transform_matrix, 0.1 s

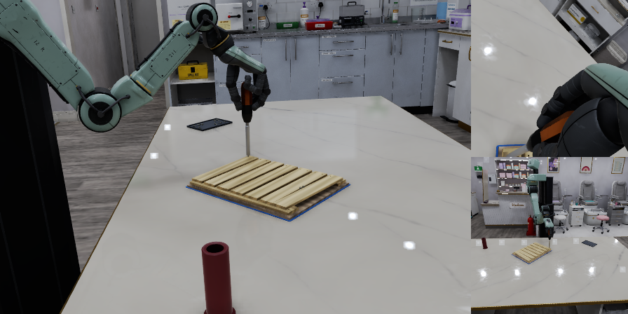R 215 584 174, 0 -5 -100, 26 96 -4, 19, tips 20 37 148, 31 73 149, 8 76 149, -14 51 67. Base. Camera 1287 -96 445, -82 48 -32, 52 85 -5
matrix: -0.965 0.263 0.002 0.215 0.263 0.964 -0.047 0.584 -0.015 -0.045 -0.999 0.174; gripper: 0.019; thumb: 0.020 0.037 0.148; index: 0.031 0.073 0.149; middle: 0.008 0.076 0.149; ring: -0.014 0.051 0.067
base: 0.000 0.000 0.000

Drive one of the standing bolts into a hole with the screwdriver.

matrix: -0.965 0.263 0.001 0.215 0.263 0.963 -0.052 0.584 -0.015 -0.050 -0.999 0.170; gripper: 0.004; thumb: 0.023 0.075 0.132; index: 0.028 0.057 0.143; middle: 0.007 0.055 0.139
